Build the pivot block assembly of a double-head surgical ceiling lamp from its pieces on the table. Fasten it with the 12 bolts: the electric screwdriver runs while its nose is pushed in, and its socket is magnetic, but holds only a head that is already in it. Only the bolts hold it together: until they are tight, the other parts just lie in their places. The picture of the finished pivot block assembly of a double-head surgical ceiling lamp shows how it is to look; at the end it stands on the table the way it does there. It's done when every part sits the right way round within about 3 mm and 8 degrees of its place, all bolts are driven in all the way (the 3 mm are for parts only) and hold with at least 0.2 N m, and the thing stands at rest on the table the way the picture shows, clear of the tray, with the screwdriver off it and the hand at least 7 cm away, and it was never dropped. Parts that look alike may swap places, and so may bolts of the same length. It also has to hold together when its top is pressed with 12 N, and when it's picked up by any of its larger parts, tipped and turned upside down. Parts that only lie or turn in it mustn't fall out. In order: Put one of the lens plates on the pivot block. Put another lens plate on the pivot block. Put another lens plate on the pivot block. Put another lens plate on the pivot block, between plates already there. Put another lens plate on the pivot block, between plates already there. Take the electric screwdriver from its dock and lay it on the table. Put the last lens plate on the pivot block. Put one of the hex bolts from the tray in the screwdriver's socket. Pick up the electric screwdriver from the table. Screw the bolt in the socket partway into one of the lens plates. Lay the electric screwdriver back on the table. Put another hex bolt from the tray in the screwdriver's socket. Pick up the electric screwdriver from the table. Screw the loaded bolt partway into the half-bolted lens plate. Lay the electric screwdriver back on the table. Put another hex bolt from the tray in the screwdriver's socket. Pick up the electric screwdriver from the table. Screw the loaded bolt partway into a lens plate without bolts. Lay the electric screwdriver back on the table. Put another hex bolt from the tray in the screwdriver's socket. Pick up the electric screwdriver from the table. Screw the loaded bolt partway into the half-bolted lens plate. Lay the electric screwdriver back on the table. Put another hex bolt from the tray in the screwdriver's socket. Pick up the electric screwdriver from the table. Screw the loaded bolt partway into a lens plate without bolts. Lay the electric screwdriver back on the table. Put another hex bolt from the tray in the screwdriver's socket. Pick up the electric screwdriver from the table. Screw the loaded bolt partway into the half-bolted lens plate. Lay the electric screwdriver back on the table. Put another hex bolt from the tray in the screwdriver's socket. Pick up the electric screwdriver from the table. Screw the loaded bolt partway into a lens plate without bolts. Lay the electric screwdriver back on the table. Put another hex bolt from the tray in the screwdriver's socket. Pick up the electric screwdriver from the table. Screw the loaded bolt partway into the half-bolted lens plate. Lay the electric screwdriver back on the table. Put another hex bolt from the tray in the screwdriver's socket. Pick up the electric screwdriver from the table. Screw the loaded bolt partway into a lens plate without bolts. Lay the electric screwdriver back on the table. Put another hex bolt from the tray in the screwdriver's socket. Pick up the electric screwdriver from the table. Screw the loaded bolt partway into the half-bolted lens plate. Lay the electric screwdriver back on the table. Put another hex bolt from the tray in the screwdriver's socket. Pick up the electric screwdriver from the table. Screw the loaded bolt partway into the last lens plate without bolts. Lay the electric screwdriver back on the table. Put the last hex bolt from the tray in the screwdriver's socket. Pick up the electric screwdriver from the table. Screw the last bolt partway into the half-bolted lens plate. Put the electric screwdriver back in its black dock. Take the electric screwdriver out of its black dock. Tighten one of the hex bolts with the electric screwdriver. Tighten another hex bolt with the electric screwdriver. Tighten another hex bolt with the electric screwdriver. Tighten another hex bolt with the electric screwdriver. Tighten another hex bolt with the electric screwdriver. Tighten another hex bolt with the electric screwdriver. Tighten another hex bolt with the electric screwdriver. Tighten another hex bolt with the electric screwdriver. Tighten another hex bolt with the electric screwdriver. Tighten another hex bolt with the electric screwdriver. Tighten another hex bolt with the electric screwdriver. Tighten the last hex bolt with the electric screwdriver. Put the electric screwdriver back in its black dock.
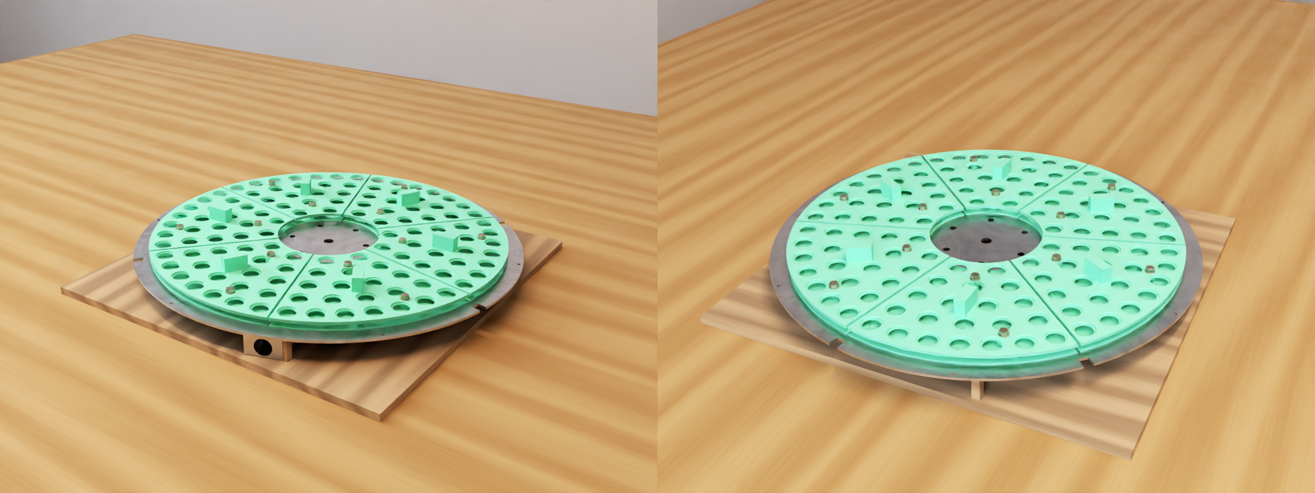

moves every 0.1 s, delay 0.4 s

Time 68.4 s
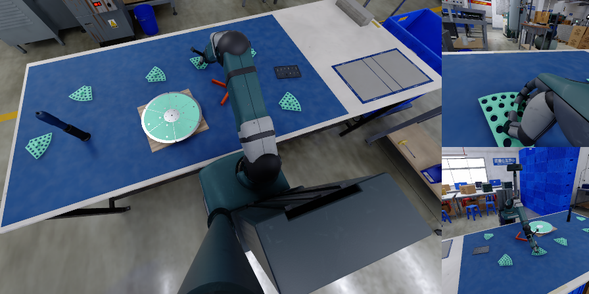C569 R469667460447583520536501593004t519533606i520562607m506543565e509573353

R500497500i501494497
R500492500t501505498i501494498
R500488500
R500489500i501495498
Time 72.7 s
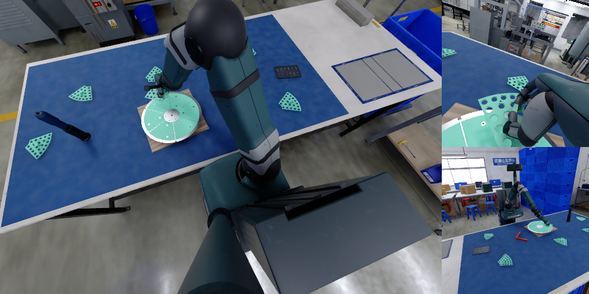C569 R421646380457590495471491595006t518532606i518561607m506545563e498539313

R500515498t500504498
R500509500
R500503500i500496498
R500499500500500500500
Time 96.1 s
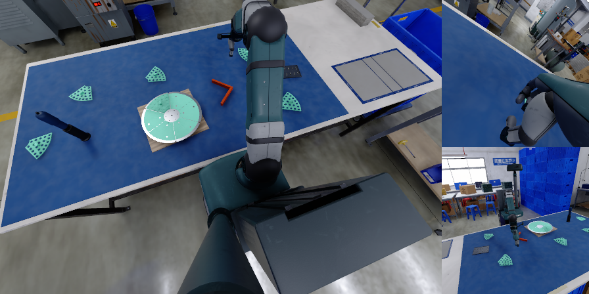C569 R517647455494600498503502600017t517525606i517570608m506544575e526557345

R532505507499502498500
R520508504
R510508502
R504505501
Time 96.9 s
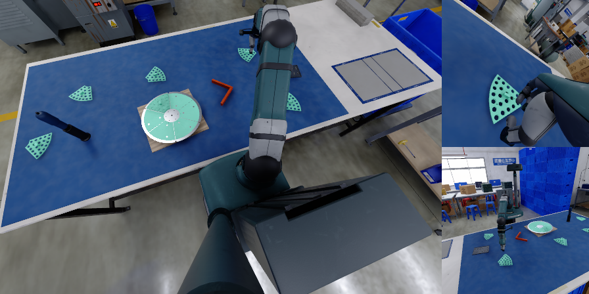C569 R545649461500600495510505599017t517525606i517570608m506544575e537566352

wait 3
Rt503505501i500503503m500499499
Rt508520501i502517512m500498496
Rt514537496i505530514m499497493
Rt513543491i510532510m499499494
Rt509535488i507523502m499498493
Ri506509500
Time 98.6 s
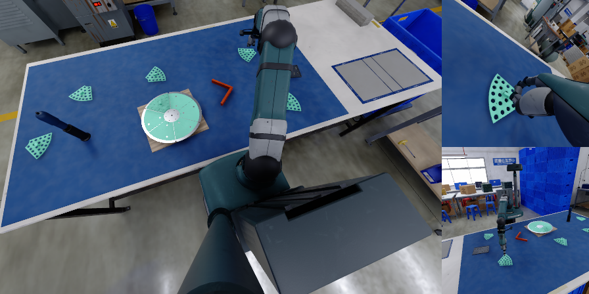C569 R545650461500600495510505599000t533577596i529609621m505540564e538567352

R500517503
R500513499
R500509495
R500505491
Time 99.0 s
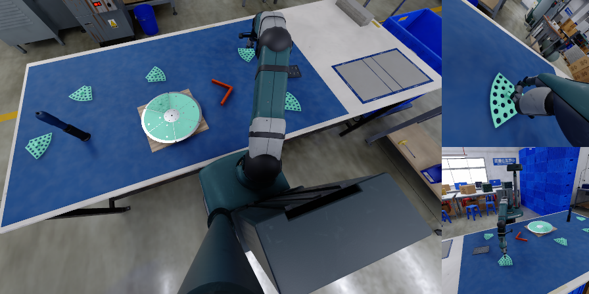C569 R545656465500600494510506599000t533578595i529609621m505540564e538573355

R501502487
R501500483
R501499480
R501499479500501500500
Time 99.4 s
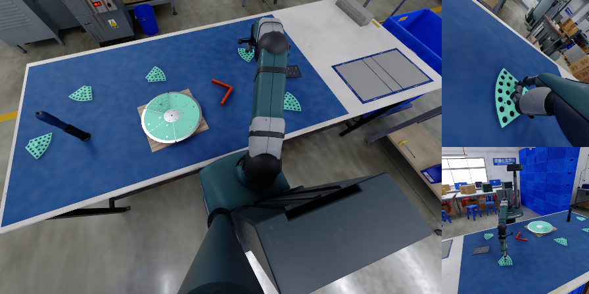C569 R544662465500600494510506599000t533578595i529609621m505540564e538576356

R502500480
R502497486
R501491493
R500484500500500500500
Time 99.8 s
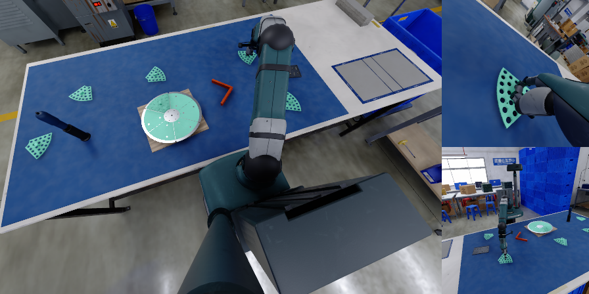C569 R545663458500600495510505599000t533578595i529610621m505540564e538569353

R500480503502500500500
R499479510503500500500
R497480518503499500500
R496485521502499500500
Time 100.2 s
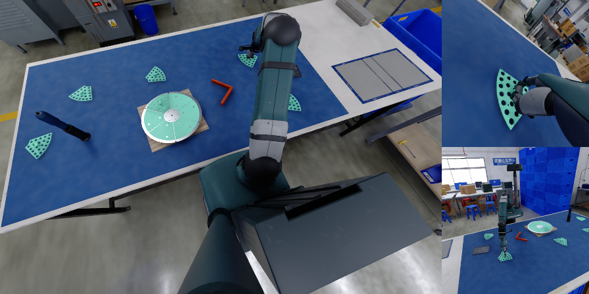C569 R545661452500600495511505599000t533578595i529610621m505540564e538563349

R497493517501499500500
R498498511
hold
hold
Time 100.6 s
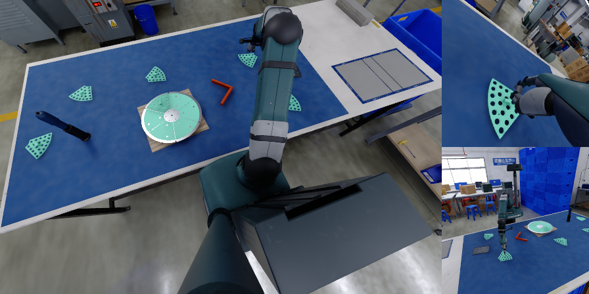C569 R545652456500600499510501599000t533578595i529610621m505540564e537561348

hold
hold
hold
Rt500492510i498500501m500500501
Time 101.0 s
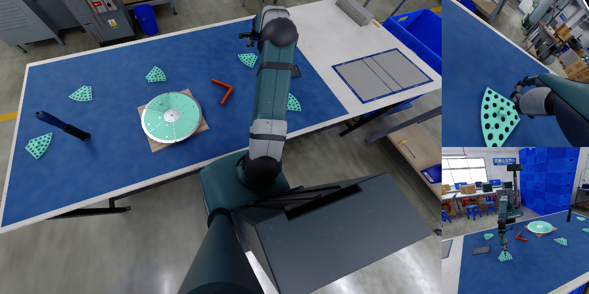C569 R544651461500600499510501600000t533578595i529610621m505540564e537565351

Rt496466527i493499502m500501504
Rt490438531i491497502m501502507
Rt487424520i492495502m501501507
Rt487443506i493496501m501501506
Rt490464497i495498500m500502504
Rt494483496m500502503
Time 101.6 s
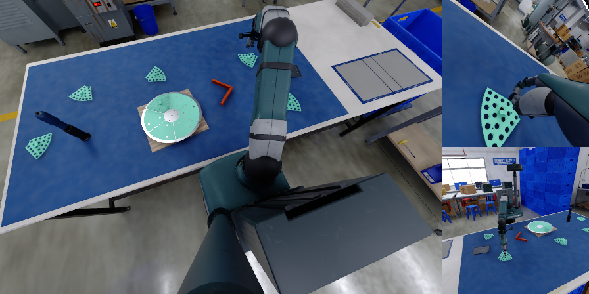C569 R544651461500600499510501600000t533570605i526610622m505541565e537565351

hold
Rt499496499
hold
hold
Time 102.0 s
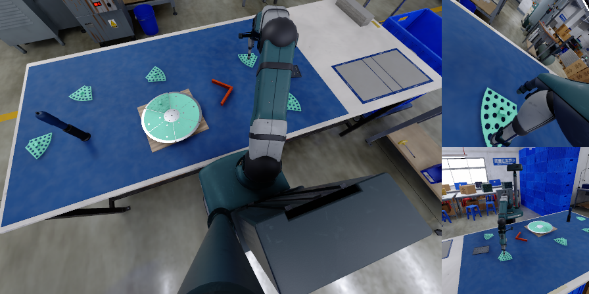C569 R544651461500600499510501600065t517494625i516605624m506543573e537565351

hold
hold
hold
hold
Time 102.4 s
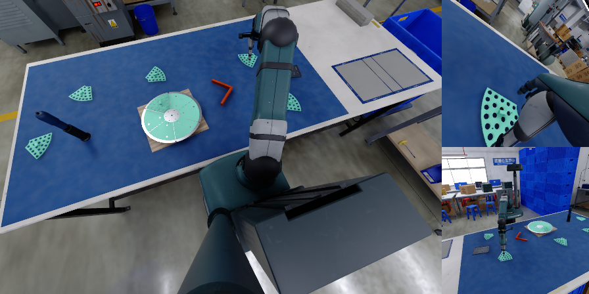C569 R544651461500600499510501600072t515488623i515605623m506544574e537565351

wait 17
R500501500500499499500t500506501i500488502
R500504502501495496500t500511501i500481497
R501508505501490492500t500511501i500483495
R502511506501486489500t500511498i500486485
R502514506501484487500t500511493i501489486
R501514506502483487500t500513485i501489489
R502513506502484487500t500512485i501490496
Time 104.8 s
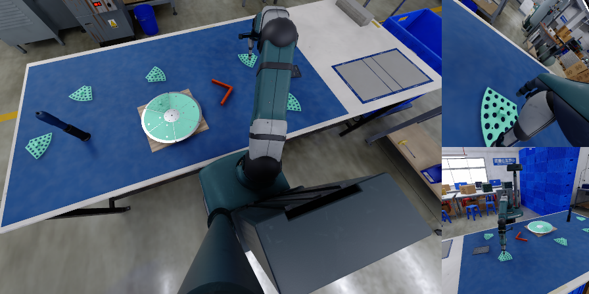C569 R544651462502600500507500600061t515493624i515594625m506544574e537565351

R502511505501488490500t501512488i501491499
R501508503501492494500t501512494i500495500
R500504501501496497500t502510498i501495500
Rt500504500i500499500
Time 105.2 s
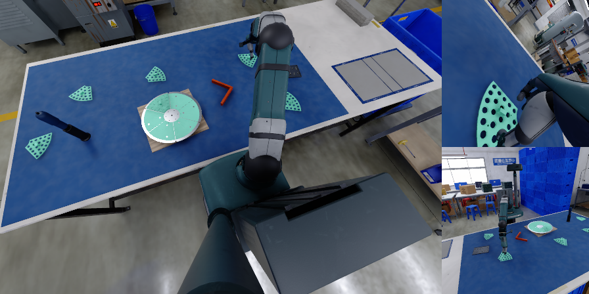C569 R545657464519598504484499599036t516509618i516576609m506544574e537569353

R501499500500500500500t500501499i501495498m500500498
Rt500507497i502489495m500500497
R500500500t501514495i503484493m500500497
Rt501514495m500500497
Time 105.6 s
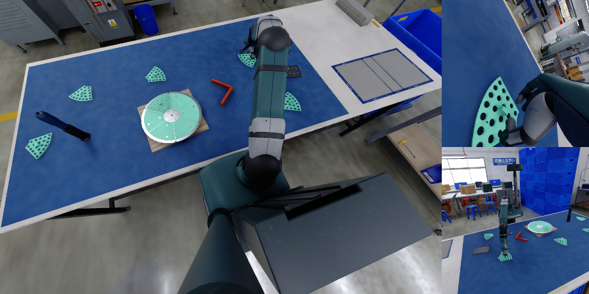C569 R546660466529595508471500596018t517523607i517568608m506544574e537572355

Rt500496502i498508504m500499500
Rt500493503m500500502
Rt500492504m500500503
hold
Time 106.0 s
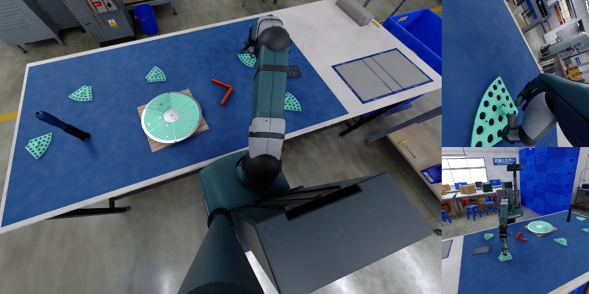C569 R546660466529595508471500596006t517530604i519558604m506544572e537572355

R500505500m500500502
R501511501
R501514501
R501512500
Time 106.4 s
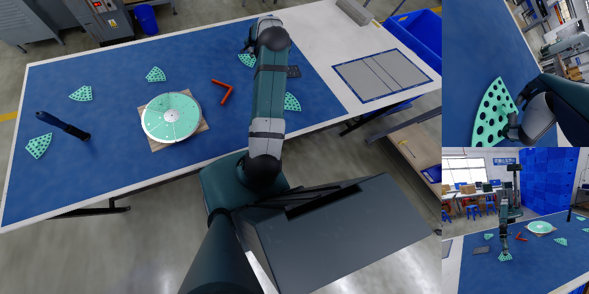C569 R546660466529595508471500596010t517529606i518565607m506543573e537572355

R500510500
R500509500
R500506500
R500503500
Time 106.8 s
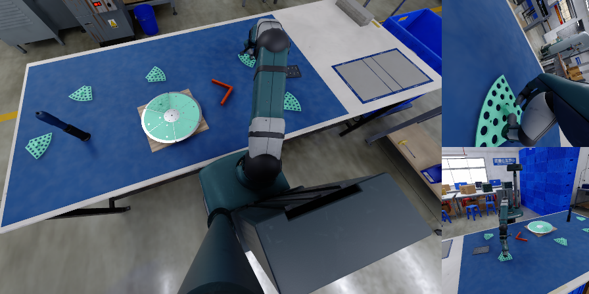C569 R547663466529595508471500596011t518528606i517566608m506543574e537574356

hold
hold
hold
hold
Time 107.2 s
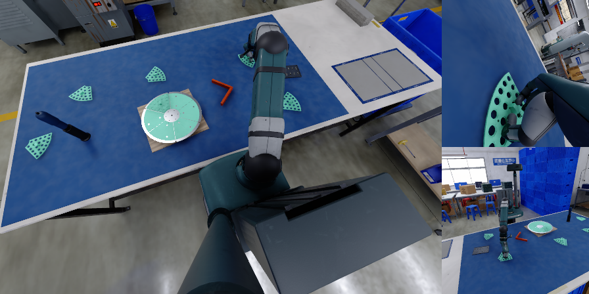C569 R547667466529595508471500596011t518528606i517566608m506543574e537576356

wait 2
R500500500i500500501
Rt500501500i500499501
Rt500505500i500495500
Ri501495500
Ri501495500
Ri501495500
Rt500501500i500495500
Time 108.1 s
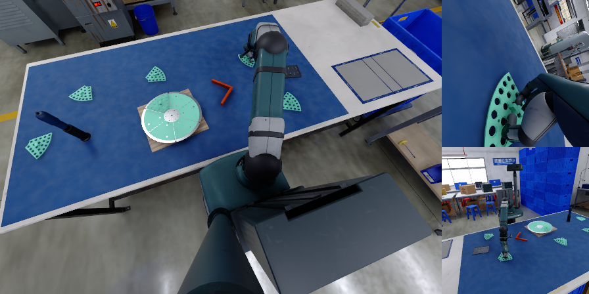C569 R547667466529595508471500596011t517528606i517565608m506543574e537576356

Rt500497500i500499500
Rt501505497i501493496m500500498
Rt501512494i502488493m500500497
Rt502516492i503485491m500500497
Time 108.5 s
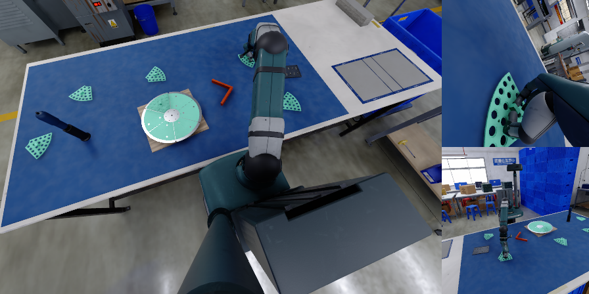C569 R547667466529595508471500596003t517533606i518560608m506543574e537576356

R500499500i503488493m500500497
Ri503487493m500500497
R500500500500501501500t501512493i502488493m500500497
R501500500499503503500t501510494i502489494m500500497
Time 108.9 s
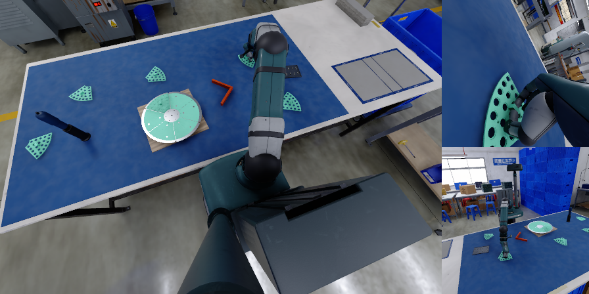C569 R547667466529595508471500596000t518535605i519555606m507543573e537576356

R501500500499506505500t501508495i502491494m500500497
R500501500499508506500t500506497i500493496m500500497
R500501500498509507500t500505497i499494496m500500497
R500500500498510508500t500504498i499495497m500500497
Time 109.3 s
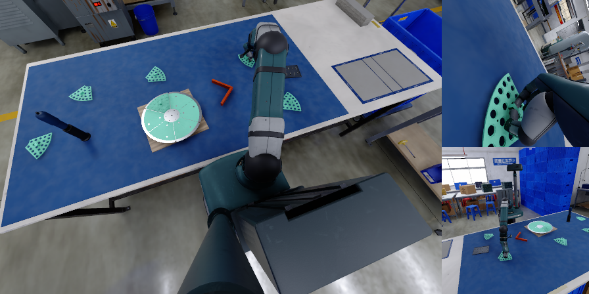C569 R547667466528596508472500596000t518536606i519555607m507543569e537576356

R501500499499511508500i500496497m500501498
R501500499499511508500t501504499i500496498m500501498
R501500500499511508500t501503499
R501500500500511508500i500496498m500501499
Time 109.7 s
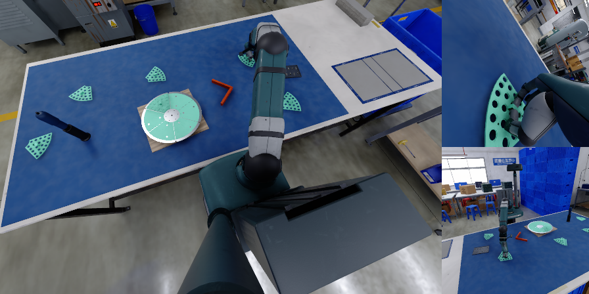C569 R546667466521598504482500598000t518536605i520554607m507544566e537577357

R500501500500511508500
R500500500501510508500i500497498
R500500500501510507500
R501500499501510507500
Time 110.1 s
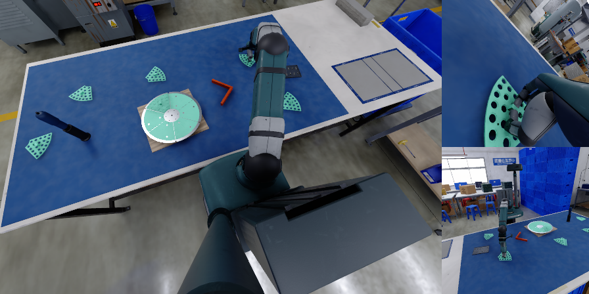C569 R546667466509600500498500600000t518536606i519555607m507544563e538577357

R501500499501510507500t500504498i501496498
R501500500501508506500i501495498
R500500500501505504500t500503499i500497499
Rt500501500i500499500
